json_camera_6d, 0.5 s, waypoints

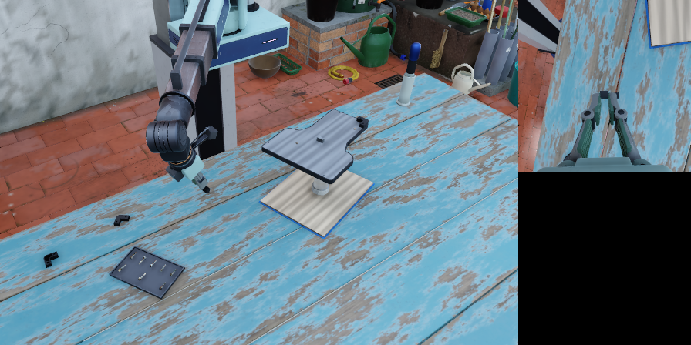R -156 21 1182, 19 43 88, 74 53 -42, 12. Base. Camera 878, 0 -76 -65
{"arm": {"position": [-0.156, 0.021, 1.182], "rotation": [0.644, -0.732, 0.224, 0.742, 0.525, -0.416], "gripper": 0.012}, "base": [0.000, 0.000, 0.000]}

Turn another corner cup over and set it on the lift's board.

{"arm": {"position": [-0.067, -0.064, 1.137], "rotation": [0.662, -0.338, 0.669, 0.707, 0.580, -0.406], "gripper": 0.000}, "base": [0.000, 0.000, 0.000]}
